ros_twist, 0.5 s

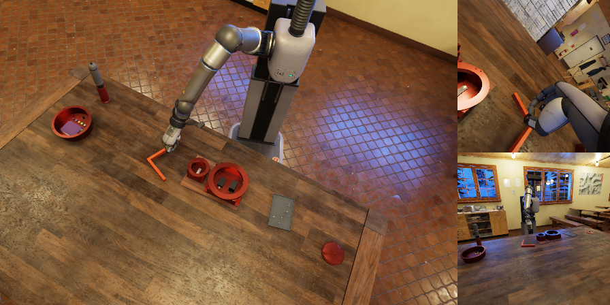R 496 -419 131, 3 -1 -100, 90 -43 3, 0, tips 14 33 90, 16 44 91, 6 37 56, -8 35 50. Base. Camera 1105 -210 1168, -52 2 -85, -13 99 10

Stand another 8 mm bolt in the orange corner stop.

twist: {linear: {x: 0.000, y: 0.000, z: 0.000}, angular: {x: 0.00, y: 0.00, z: 0.00}}
gripper: {position: 0.000}
thumb: {thumb_x: 0.000, thumb_y: 0.000, thumb_z: 0.000}
index: {index_x: 0.000, index_y: 0.000, index_z: 0.000}
middle: {middle_x: 0.000, middle_y: 0.000, middle_z: 0.000}
ring: {ring_x: 0.000, ring_y: 0.000, ring_z: 0.000}
cmd_vel: {linear: {x: -0.069, y: -0.188}, angular: {z: 0.005}}
